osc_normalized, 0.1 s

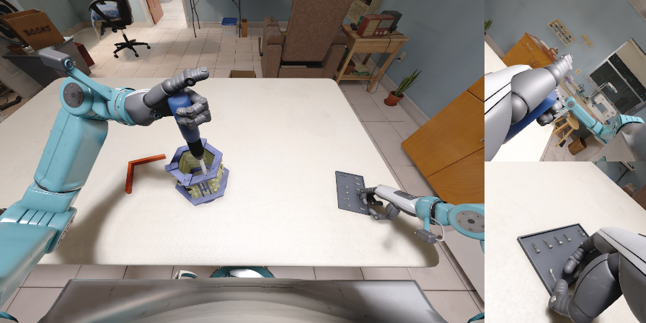R 345 -402 9, -4 15 -99, 97 23 0, 4, tips 18 33 107, 18 61 108, 7 44 74. L 345 70 358, -78 -63 1, -63 78 5, 0, tips 66 -94 79, 21 -45 80, 5 -42 78. Base. Head 0 55. Camera 167 0 526, 57 0 -82, 0 -100 0

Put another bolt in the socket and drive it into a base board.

[0.000, 0.000, 0.000, 0.000, 0.000, 0.000, 0.92, 0.000, 0.000, 0.000, 0.000, 0.000, 0.000, 0.000, 0.000, 0.000, -0.007, -0.001, -0.005, 0.000, 0.000, 0.000, 1.00, 0.000, 0.000, 0.000, 0.000, 0.000, 0.000, 0.000, 0.000, 0.000, 0.000, 0.000, 0.000, 0.000, 0.000]
